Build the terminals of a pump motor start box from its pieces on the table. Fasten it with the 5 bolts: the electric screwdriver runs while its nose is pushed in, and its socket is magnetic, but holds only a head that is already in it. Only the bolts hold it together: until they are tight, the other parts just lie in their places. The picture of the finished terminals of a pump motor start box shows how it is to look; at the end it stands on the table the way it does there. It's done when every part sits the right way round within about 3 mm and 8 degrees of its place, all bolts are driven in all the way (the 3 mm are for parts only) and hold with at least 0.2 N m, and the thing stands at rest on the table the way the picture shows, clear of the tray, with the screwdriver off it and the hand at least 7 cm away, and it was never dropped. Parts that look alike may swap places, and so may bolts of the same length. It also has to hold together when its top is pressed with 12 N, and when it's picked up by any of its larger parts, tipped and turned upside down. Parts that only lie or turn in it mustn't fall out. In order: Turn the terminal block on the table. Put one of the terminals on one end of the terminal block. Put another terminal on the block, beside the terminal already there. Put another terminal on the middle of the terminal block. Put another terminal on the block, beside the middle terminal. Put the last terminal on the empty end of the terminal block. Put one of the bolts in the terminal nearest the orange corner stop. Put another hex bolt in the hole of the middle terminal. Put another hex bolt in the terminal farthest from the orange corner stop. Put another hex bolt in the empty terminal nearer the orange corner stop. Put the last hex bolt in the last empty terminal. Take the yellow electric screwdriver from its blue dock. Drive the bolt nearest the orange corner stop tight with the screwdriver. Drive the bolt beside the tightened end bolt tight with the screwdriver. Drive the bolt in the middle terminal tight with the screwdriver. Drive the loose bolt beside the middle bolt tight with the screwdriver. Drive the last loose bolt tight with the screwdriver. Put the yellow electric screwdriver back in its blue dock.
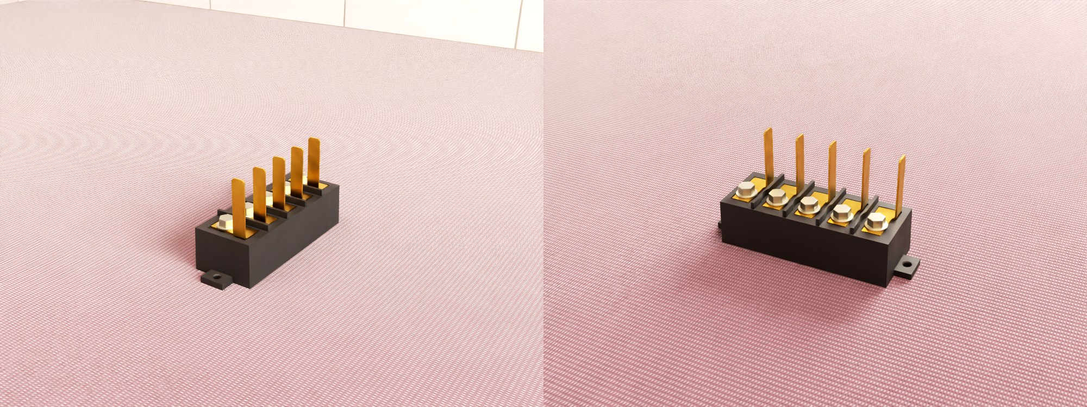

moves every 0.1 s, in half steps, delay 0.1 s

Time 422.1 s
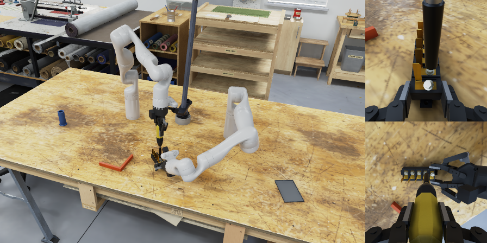C532 R477721576497600499545501411030e429620632 L478768571461552576589500545036e578705540

R498502476505500494500
R487506474511500489500
R479504472516500486500
R475506471518500484500
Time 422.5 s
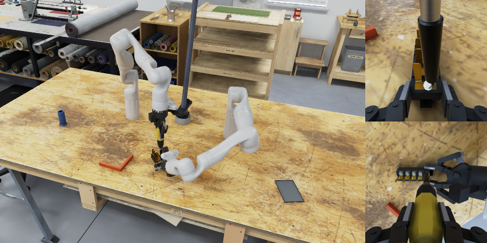C532 R476722570502600505546503411030e426625625 L478768571461552576589500545036e579705540

R475508471518500482500
R477508473516502484500
R480508478514502485500
R491504485509500491500
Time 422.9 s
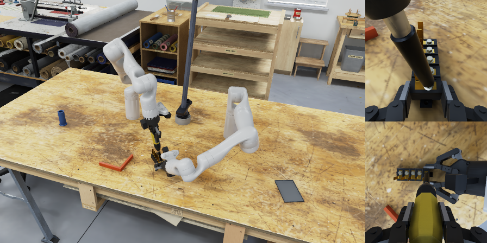C532 R470724565515597517546509411030e419635617 L478768571461552576589500545036e578705540

R495504493
R500504500
R500504502
R500504502
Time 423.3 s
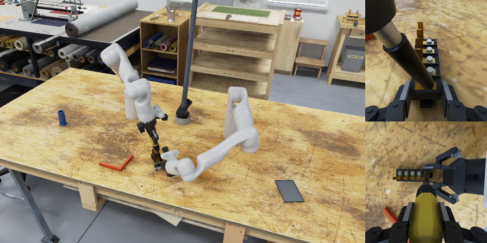C532 R470725564517597520546510412030e418637616 L478768571461552576589500545036e578705540

R500504502
R500504502
hold
R505502507498500502500
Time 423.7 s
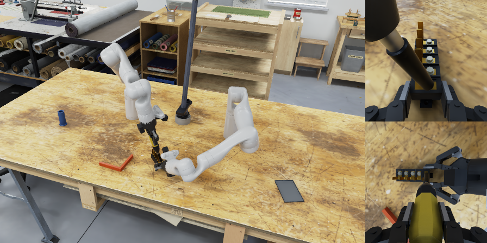C532 R469726564517597520546510412030e418636616 L478768571461552576589500545036e579705540

R509500511495500506500
R516500518491498511500
R520498520487500513500
R520494522484500514500
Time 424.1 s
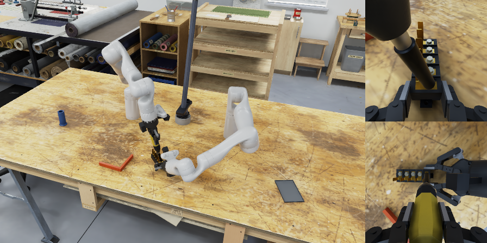C532 R472726567512598515546508412030e422631621 L478768571461552576589500545036e579705540

R520498522484500514500
R520498522484500514500
R520494522487500513500
R515496514491500509500
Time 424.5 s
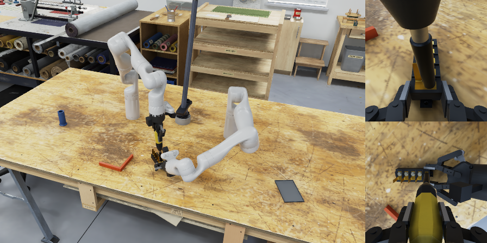C532 R476725571501600503545502411030e429623628 L478768571461552576589500545036e579705540

R509496509493500505500
hold
hold
R502496500
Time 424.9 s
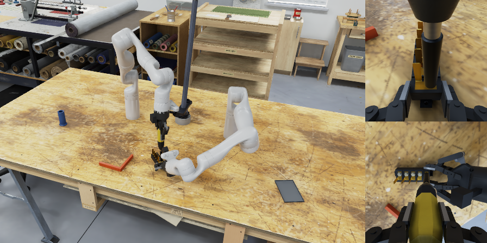C532 R478725573497600499545500411030e430621630 L478768571461552576589500545036e579705540

hold
hold
hold
hold
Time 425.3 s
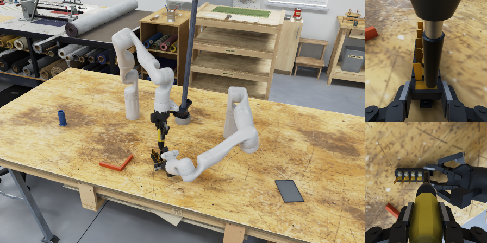C532 R478725573497600499545501411030e431621630 L478768571461552576589500545036e579705540

hold
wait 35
R500500500
R500502500
R500504500
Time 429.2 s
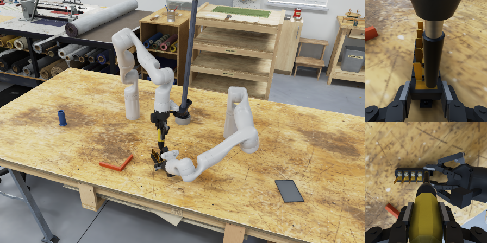C532 R478725573497600499545500411030e431621630 L478768571461552576589500545036e579705540

R500508500
R500512500
R500512500
R500512502
R500512502
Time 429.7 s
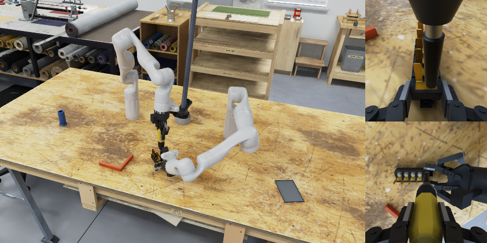C532 R478725573497600499545501411030e431622630 L478768571461552576589500545036e579705540

hold
R500510500
hold
hold
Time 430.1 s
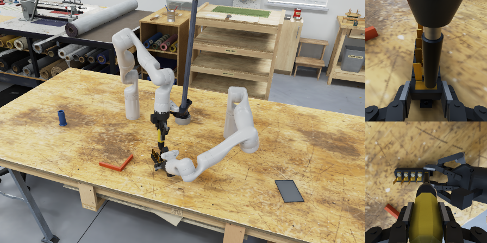C532 R478725573497600499545501411030e431622630 L478768571461552576589500545036e579705540

hold
R500512500
hold
hold
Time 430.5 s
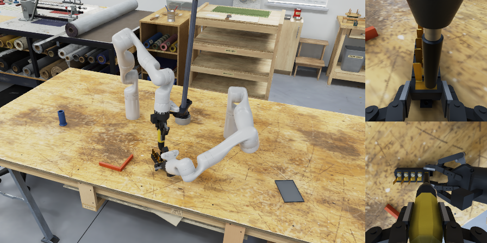C532 R478726573497600499545501411030e431622629 L478768571461552576589500545036e579705540

hold
hold
R500510500
hold
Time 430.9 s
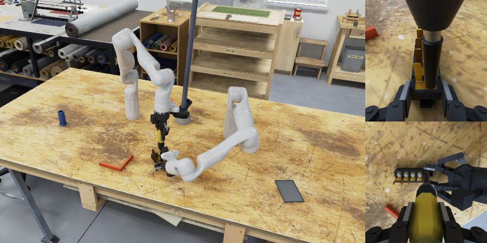C532 R478726573497600499545501411030e431622629 L478768571461552576589500545036e579705540

R500510500
hold
R500512500
hold
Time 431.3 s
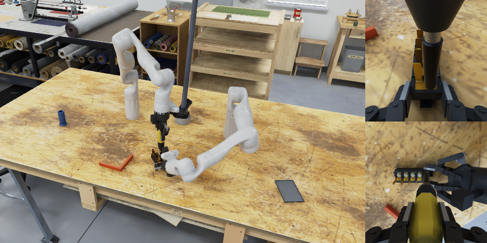C532 R478726573497600499545501411030e431622629 L478768571461552576589500545036e579705540

hold
R500510502
hold
hold
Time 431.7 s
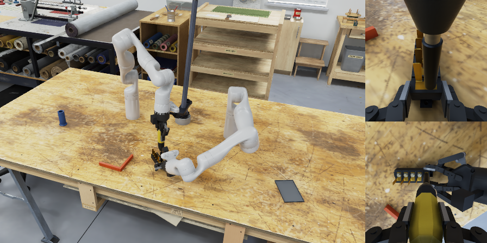C532 R478726573497600499545500411030e431622630 L478768571461552576589500545036e579705540

hold
hold
hold
hold
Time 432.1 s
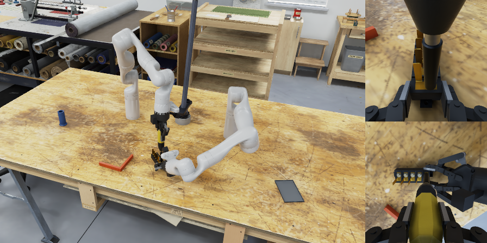C532 R478726573497600499546500411031e431622630 L478768571461552576589500545036e578705540

hold
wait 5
R500508500
R500506500
R500500500
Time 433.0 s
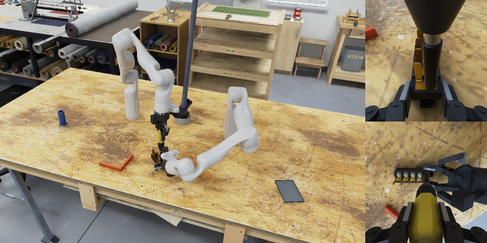C532 R478726573497600499545501411031e431622629 L478768571461552576589501545036e578705540

R500492500
R500484500
R500472500
R500464500
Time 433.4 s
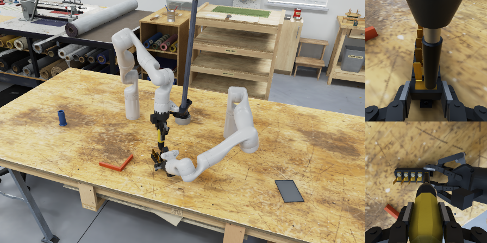C532 R478723573497600499545500411031e430621630 L478768571461552576589501545036e578705540

R498468500
R500476500
R500480500
R500490500
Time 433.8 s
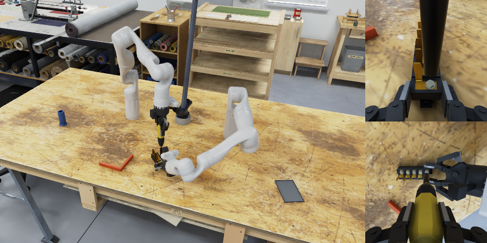C532 R478718573497600499545500411031e430620632 L478768571461552576589501545036e578705540

hold
hold
hold
hold
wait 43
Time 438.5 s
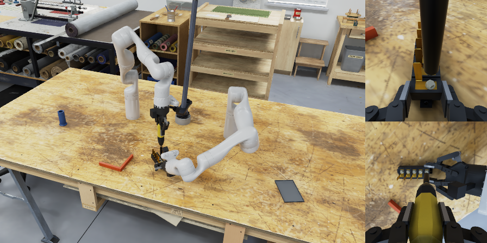C532 R478718573497600499545500411031e430620632 L478768571461552576589501545036e579705540

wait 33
R500496500
R500494500
R500486500
R502472500
R500460500
R494456503500502502500
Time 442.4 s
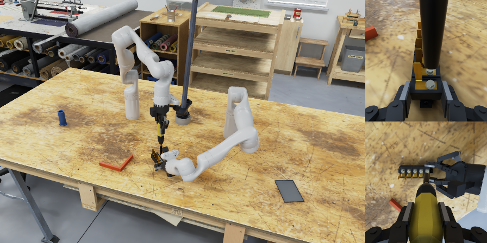C532 R478714573497600499545500411031e430619633 L478768571461552576589501545036e579705540

R479460512500506502500
R459468524500510500500
R440478536500516500500
R425488545500520498500e448462557 L500510502
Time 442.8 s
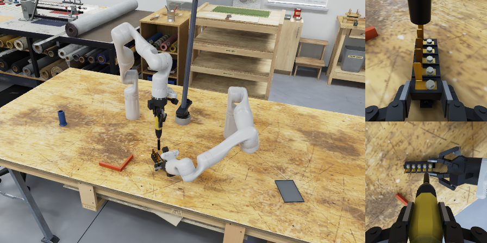C532 R472707577496600499540500408031e426613640 L478768571461552576589501545036e579705540

R416492550500522498500
R412494553500522500500 L500508502
R414492555500522500500 L502506500
R412494555502524500500 L502504500
